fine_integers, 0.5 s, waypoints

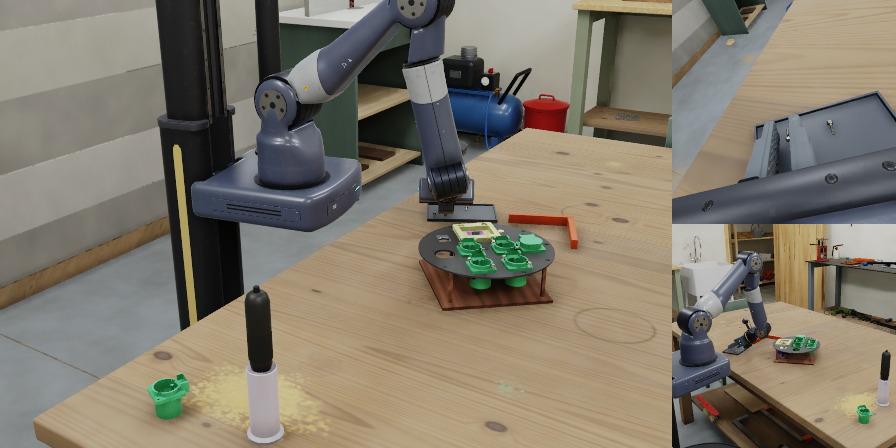R 362 143 30, -25 83 -50, 96 28 0, 13. Base. Camera 808 -1482 652, -37 85 -38, 92 39 -2
36171,14324,3007,-13087,-17539,-7571,1321,0,0,0

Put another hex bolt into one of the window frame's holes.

36181,14346,1924,-13086,-17539,-7569,1321,1,14,1
